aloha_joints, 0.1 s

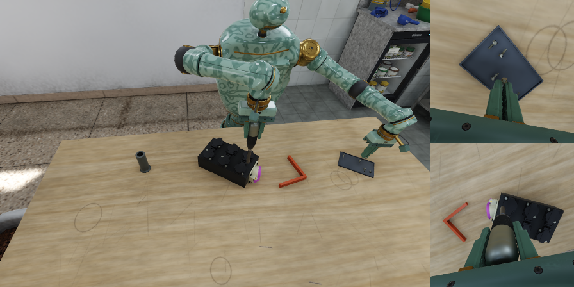R joints 129 23 -101 74 -108 115 20, 594 -136 282, 4 0 -100, -16 -99 0, 34. L joints 62 52 -34 79 117 -128 -121, 557 415 63, -1 -17 -99, 0 -99 17, 3. Torso joints 215. Base. Camera 1116 -328 797, -69 8 -72, 12 99 1
[1.085, 0.912, -0.598, 1.380, 2.036, -2.227, -2.113, 0.03, 2.249, 0.395, -1.769, 1.284, -1.882, 2.010, 0.356, 0.31, 0.215, 0.000, 0.000, 0.000]

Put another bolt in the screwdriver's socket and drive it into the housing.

[1.068, 0.946, -0.628, 1.444, 2.097, -2.121, -1.774, 0.04, 2.250, 0.366, -1.725, 1.381, -1.874, 2.008, 0.490, 0.22, 0.215, 0.000, 0.000, 0.000]
